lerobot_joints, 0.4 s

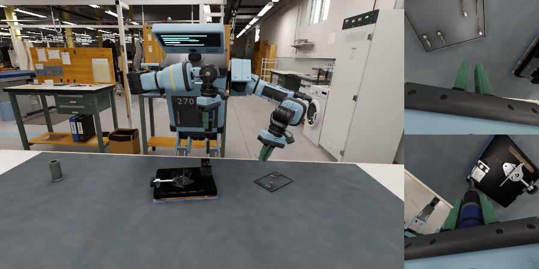R joints 119 -2 -81 81 91 -99 24, 454 91 1002, 0 0 -100, 86 -51 0, 31. L joints 63 69 -45 112 -93 79 50, 437 335 849, 4 -32 -95, 27 -91 32, 13. Torso joints 411. Base. Camera 1337 122 1271, -94 -6 -33, -7 100 1
{"right_j1.pos": 118.7, "right_j2.pos": -2.5, "right_j3.pos": -81.4, "right_j4.pos": 81.4, "right_j5.pos": 91.3, "right_j6.pos": -98.7, "right_j7.pos": 24.5, "right_grip.pos": 28, "left_j1.pos": 63.4, "left_j2.pos": 69.3, "left_j3.pos": -44.6, "left_j4.pos": 112.0, "left_j5.pos": -92.9, "left_j6.pos": 78.7, "left_j7.pos": 50.4, "left_grip.pos": 12, "t1.pos": 411.5, "forward.pos": 0.0, "left.pos": 0.0, "turn_left.pos": 0.0}

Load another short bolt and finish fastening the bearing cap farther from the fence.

{"right_j1.pos": 118.7, "right_j2.pos": -2.5, "right_j3.pos": -81.4, "right_j4.pos": 81.3, "right_j5.pos": 91.4, "right_j6.pos": -98.8, "right_j7.pos": 24.4, "right_grip.pos": 0, "left_j1.pos": 65.4, "left_j2.pos": 66.2, "left_j3.pos": -48.8, "left_j4.pos": 109.6, "left_j5.pos": -106.9, "left_j6.pos": 87.1, "left_j7.pos": 75.9, "left_grip.pos": 12, "t1.pos": 411.5, "forward.pos": -0.1, "left.pos": 0.0, "turn_left.pos": 0.0}
